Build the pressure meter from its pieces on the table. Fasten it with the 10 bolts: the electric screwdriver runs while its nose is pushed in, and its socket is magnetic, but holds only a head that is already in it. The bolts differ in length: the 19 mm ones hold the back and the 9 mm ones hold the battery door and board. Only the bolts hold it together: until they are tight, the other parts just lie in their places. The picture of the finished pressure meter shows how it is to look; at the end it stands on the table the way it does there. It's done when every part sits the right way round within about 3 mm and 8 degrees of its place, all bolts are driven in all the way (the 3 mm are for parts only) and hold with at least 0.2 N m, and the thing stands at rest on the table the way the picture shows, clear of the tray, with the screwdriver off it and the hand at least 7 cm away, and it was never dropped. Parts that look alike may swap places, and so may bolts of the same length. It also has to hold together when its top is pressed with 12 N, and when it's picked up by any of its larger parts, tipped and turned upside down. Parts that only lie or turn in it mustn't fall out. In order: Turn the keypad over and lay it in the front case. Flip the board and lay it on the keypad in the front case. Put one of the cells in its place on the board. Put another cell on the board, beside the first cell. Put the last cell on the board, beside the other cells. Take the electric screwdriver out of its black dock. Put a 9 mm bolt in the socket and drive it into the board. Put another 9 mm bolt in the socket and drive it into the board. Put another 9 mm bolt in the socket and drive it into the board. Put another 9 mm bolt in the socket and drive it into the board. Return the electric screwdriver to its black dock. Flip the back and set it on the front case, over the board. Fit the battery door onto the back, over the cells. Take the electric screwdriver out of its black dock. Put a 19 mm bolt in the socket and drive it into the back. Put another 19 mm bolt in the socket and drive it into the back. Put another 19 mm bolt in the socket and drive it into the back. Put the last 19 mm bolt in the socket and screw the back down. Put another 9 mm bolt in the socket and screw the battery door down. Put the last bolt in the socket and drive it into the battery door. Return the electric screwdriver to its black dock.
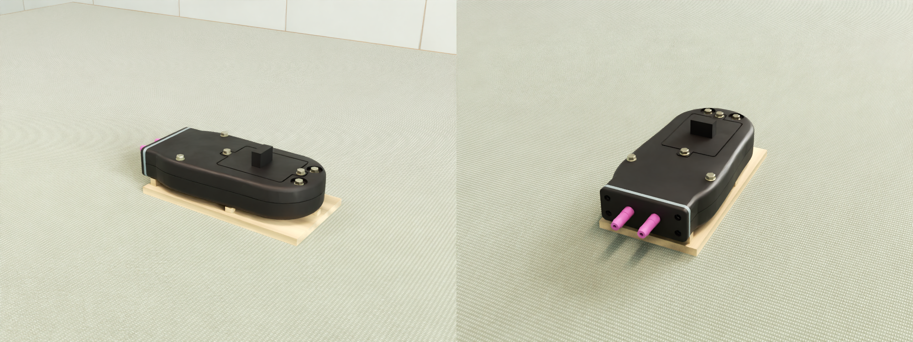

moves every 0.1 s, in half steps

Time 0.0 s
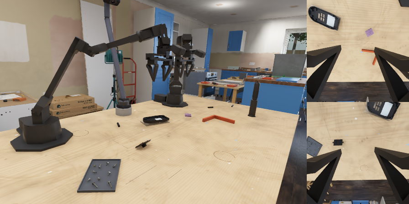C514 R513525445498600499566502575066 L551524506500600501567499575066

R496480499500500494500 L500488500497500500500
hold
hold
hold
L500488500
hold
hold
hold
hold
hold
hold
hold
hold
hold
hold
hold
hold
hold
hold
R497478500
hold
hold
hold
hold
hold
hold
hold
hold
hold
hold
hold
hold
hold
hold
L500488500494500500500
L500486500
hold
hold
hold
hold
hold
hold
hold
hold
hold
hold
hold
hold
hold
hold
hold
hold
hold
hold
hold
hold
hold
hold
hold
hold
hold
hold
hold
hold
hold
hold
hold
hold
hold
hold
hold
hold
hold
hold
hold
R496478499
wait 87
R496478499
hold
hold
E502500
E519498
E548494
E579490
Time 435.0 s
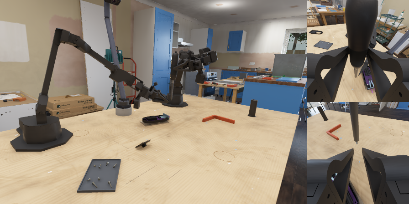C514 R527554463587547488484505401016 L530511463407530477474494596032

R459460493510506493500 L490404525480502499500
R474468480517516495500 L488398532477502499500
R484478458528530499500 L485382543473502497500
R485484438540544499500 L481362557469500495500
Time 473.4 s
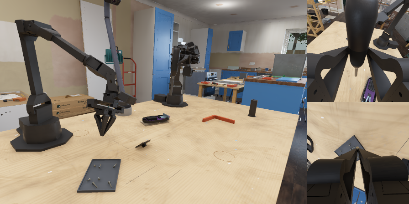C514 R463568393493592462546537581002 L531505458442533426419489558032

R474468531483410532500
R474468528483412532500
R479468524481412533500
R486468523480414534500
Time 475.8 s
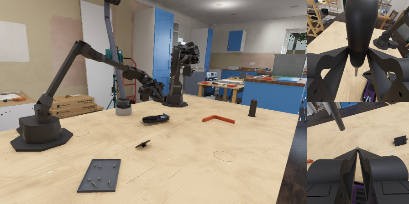C514 R519553462552554434419507442002 L531505458442533426419489558032

R544488549481476503500
R545488514
R543486488
R542486475499496496500 L498460507
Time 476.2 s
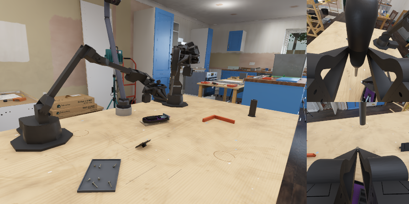C514 R525554467557550435425499433002 L531505458442533426419489558032

R535484474
R528484480
R521482487
R514482495
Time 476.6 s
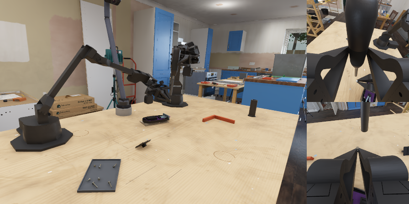C514 R529554463558550435426499433002 L531505458442533426419489558032

R510476499503500495500
R504470502
R504468502505500493500
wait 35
L500466506
L503476506496500504500
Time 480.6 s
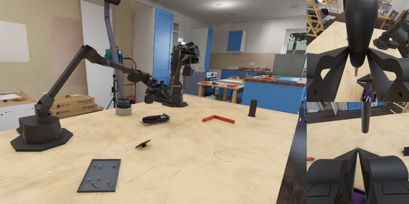C514 R529554463558550436426499433002 L531505458442533426419490558032

L507486505498500504500
L510494505501500507500
L514500506502500509500
L517506507504500510500
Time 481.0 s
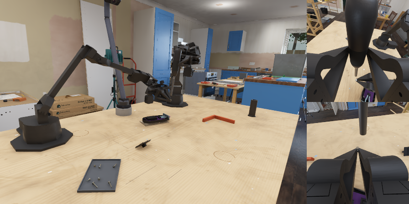C514 R529554463558550436426499433002 L532506458441533426420487558032

L518506508504500510500
L515506508504498510500
L512504508504498510500
L508500506
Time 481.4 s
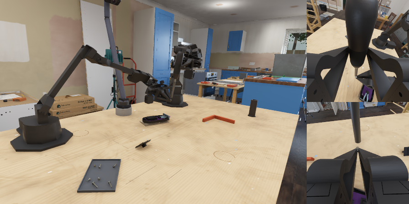C514 R529554463558550436426499433002 L534509459440533427420482557032

L505496506
L504494504
hold
hold
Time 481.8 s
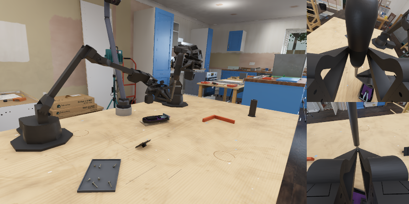C514 R529554463558550436426499433002 L535511460440533427420481557032

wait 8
L501486501
L501488501
L503492503
L503494503
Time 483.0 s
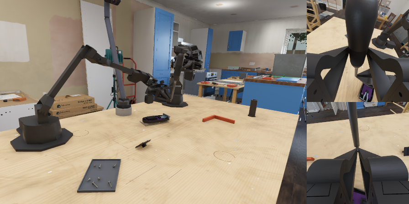C514 R529554463558550436426499433002 L535511460440533428420481557032

L503494503
R503466500502500493500 L503494500
R504464499 L501492501
R506462497502500490500 L500494500
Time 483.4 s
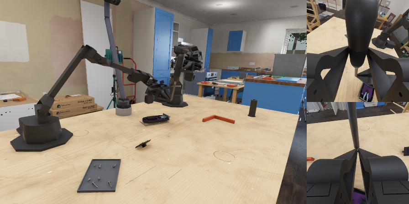C514 R529554463558550436426499433002 L535512460439533428421480558032

R506458495502498490500 L499494501500500503500
R506448492503496489500 L496490501499504501500
R505442490502490487500 L493486501496510501500
R505438490504480486500 L490482504493522501500
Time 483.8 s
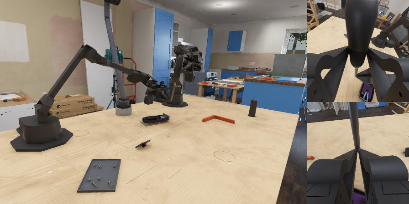C514 R529554463560550437428499431002 L535513460438533429422481560032

R506432489505472485500 L490476504490532501500
R506434489507462483500 L490476504489540502500
R506436489507456483500 L490478504489544502500
R505438490507452483500 L488478505488548505500
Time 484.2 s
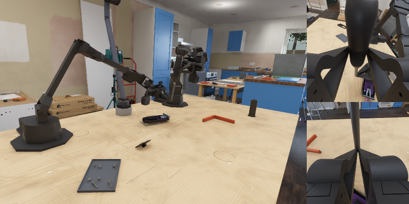C514 R530554463572549451443501418001 L533513460425531442436484575032

R505438490505450485500 L488478505488548505500
R505438493505450485500 L488478508488550505500
R505438493505450485500 L488480508489550502500
R504438496505454485500 L488480508489548502500
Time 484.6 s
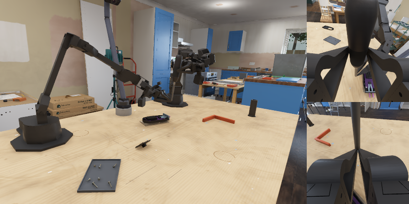C514 R530553462583548472466503406002 L533512461412528462458487590032

R503438495506458486500 L487480509490542501500
R502440496505468488500 L481480509489534497500
R502442493 L475474514489524494500
R500446492503490489500 L470460521486514491500
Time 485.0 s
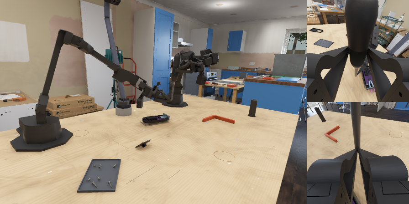C514 R530553462587547486482504402002 L531512462407529476473491596032

R502450487 L469450528486506491500
R502452485505500490500 L473448527
R502450482505504490500
L482444524492502500500
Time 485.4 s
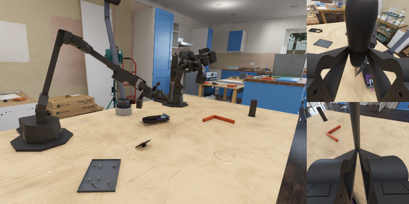C514 R530553462587547488484505401002 L529512463408532477474494596032

hold
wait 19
R505460490503502492500 L489452515
R504468499502500493514 L495456510491500502500
R504470502 L497458508
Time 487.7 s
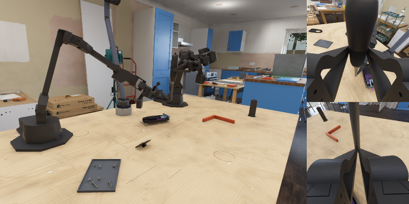C514 R530553462587547488484505401005 L529512463408532477474494596032

hold
R503472503503500495500
hold
hold
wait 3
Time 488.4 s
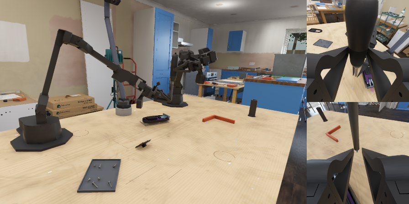C514 R530553462587547488484505401016 L529512463408532477474494596032

hold
hold
hold
hold
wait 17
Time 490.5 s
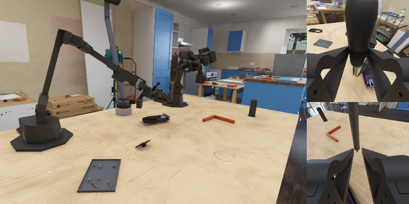C514 R530553462587547488484505401016 L529512463408532477474494596032

hold
hold
hold
hold
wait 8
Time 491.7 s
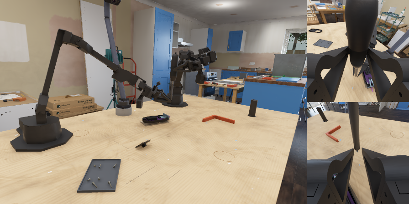C514 R530553462587547488484505401016 L529512463408532477474494596032

hold
hold
hold
hold
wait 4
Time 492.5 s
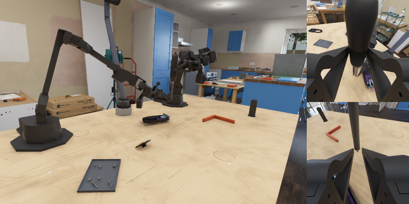C514 R530553462587547488484505401016 L529512463408532477474494596032

hold
hold
R499472501
R483466502 L497456505491500502500
R463462504503500492500 L498454504
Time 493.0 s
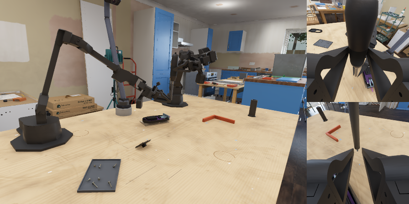C514 R530553462587547488484505401016 L529512463408532477474494596032

R447460504 L499450501494500503500
R444456507503500492484 L500450503
R457466512503498497500 L510458505
R469482522503496503500 L525464510
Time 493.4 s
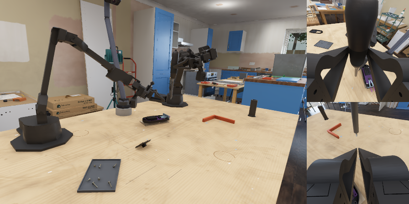C514 R522553464587548488484505401000 L530509463408532477474494596032

R478508541502494511500 L544458522490500501500
R480534558502490520500 L556450530489498502500
R476558578503486527500 L550448535489492502500
R472576589502484533500 L529448538490486504500
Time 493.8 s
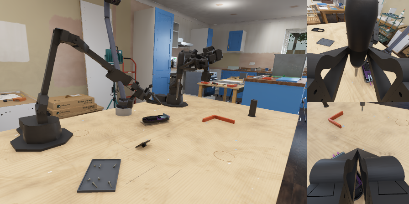C514 R518561471581559492488502401000 L538510465408532475472493596032

R473576583503484530500 L485448543490478504500
R478566571504488523500 L446452545490472504500
R486554550505492514500 L421470552491468502500
R492540534505494509500 L410490559496466501500
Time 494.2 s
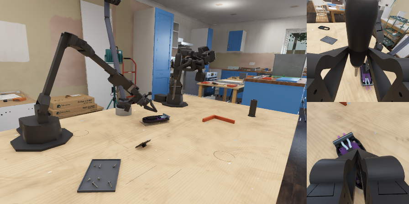C514 R513573481572569496494501400000 L532511470413531463458491590032

R495530518501496504500 L417510563499466499500
R497522508 L430526568502468496500
R498514504500498500500 L444540572503470492500
R497508503 L455546573503474492500
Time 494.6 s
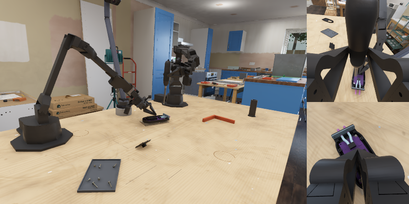C514 R513577482571570497495501400000 L522522478421537451443488581032

L468548566500478492500
R499500501 L476544557499482493500
L485534540497488494500
L490522528497492497500
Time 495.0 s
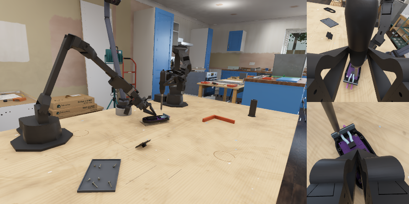C514 R513578482571570497496501400000 L519534486428544446436487576032

L494518514497496500500
L497514505499498501500
L499506501500498503500
hold
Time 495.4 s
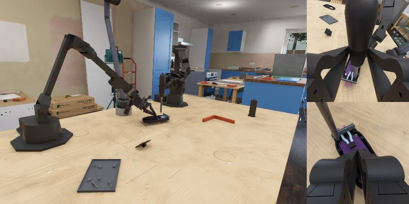C514 R513578482571570497496501400000 L518538487428544446435487575032

L499498499
hold
hold
hold
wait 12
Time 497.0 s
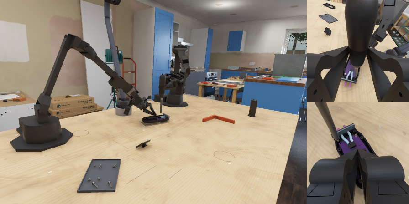C514 R513578482571570497496501400000 L518539487428545446435486575032

hold
hold
hold
hold
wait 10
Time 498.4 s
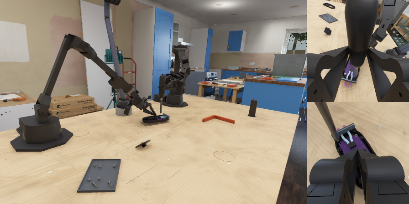C514 R513578482571570497496501400000 L518539487429545446435486575032

hold
hold
hold
hold
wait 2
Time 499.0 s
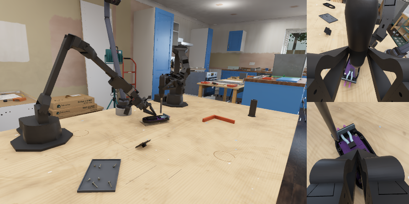C514 R513578482571570498496500400000 L518539487429545446435486575032

hold
hold
hold
hold
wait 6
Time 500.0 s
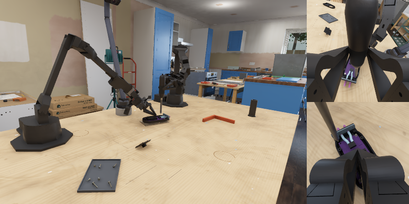C514 R513578482571570498496500400000 L518539487429545446435486575032

hold
hold
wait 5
R499500501
hold
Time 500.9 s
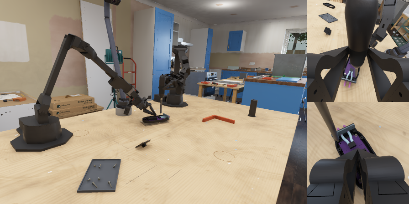C514 R513578482571570498496500400000 L518539487429545446435486575032

L503494497
L506500497497498503500
L506504497
L506504497
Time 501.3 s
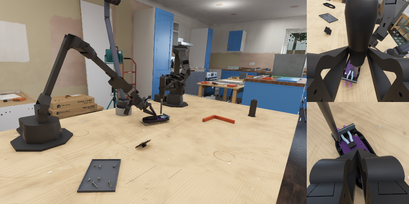C514 R513578482571570498496500400000 L519540487429545446435486575032

L501502499
L499500499
L497498500
L497498500
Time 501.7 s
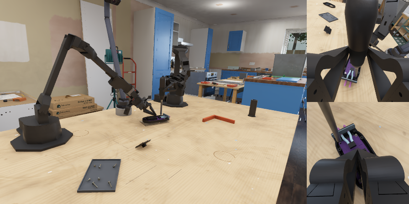C514 R513578482571570498496500400000 L519542487429544446435486575032

L496498498
L497498497
L496492493496500501500
L499484490493500501500
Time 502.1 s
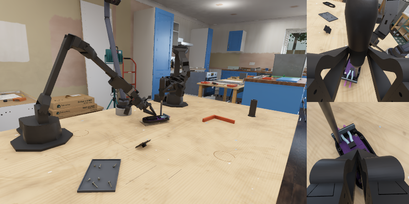C514 R513578482571570498496500400000 L519543487429544446435486575032

L498482489
L499480487
hold
L501476489492498500500
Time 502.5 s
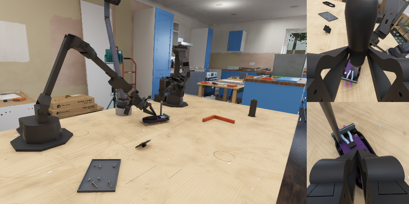C514 R513578482571570498496500400000 L519543487429545446435486575032

L503470497487498501500
L503464506484498501500
L505464514479498500500
L506462522476498500500
